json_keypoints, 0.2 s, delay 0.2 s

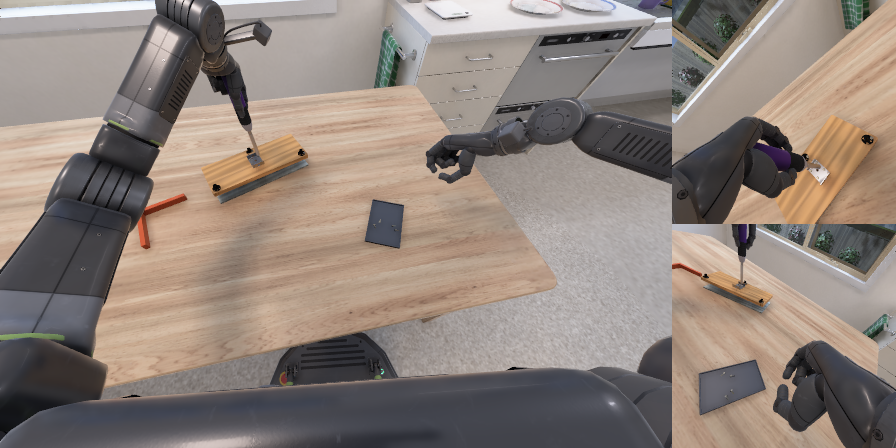R 482 -271 154, -13 28 -95, 87 49 2, 2, tips 17 35 106, 18 59 107, 6 43 74, -10 40 66, -22 39 60. L 673 198 226, -6 4 -100, -98 -17 5, 23, tips 15 -27 123, 24 -65 125, 6 -66 125, -10 -42 57, -22 -42 51. Base. Head -3 53. Camera 110 -7 555, 53 -3 -85, -6 -100 0
{"right": {"points": [498.3, -305.2, 267.9, 472.8, -276.6, 153.6, 491.6, -266.1, 154.1], "thumb": [17.5, 34.5, 106.4], "index": [18.3, 59.0, 107.4], "middle": [6.1, 43.3, 74.3], "ring": [-9.6, 40.4, 66.4], "little": [-21.6, 39.4, 59.9]}, "left": {"points": [680.6, 193.7, 345.9, 652.0, 194.6, 227.4, 694.3, 202.0, 225.1], "thumb": [15.4, -27.3, 123.4], "index": [24.1, -64.9, 125.2], "middle": [6.5, -65.8, 124.9], "ring": [-10.1, -42.3, 56.7], "little": [-21.8, -41.9, 51.2]}, "base": [0.0, 0.0, 0.000], "head": [-0.059, 0.922]}

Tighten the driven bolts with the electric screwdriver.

{"right": {"points": [497.5, -303.9, 268.7, 472.4, -275.3, 154.4, 490.9, -265.1, 154.9], "thumb": [17.5, 34.6, 106.4], "index": [18.1, 59.1, 107.3], "middle": [6.1, 43.2, 74.3], "ring": [-9.7, 40.2, 65.7], "little": [-21.5, 39.4, 59.5]}, "left": {"points": [681.8, 189.5, 343.6, 660.6, 193.9, 224.7, 688.2, 198.7, 223.3], "thumb": [16.1, -47.8, 116.5], "index": [21.9, -53.4, 121.5], "middle": [5.5, -55.8, 119.9], "ring": [-10.1, -42.9, 55.9], "little": [-21.3, -41.1, 51.3]}}
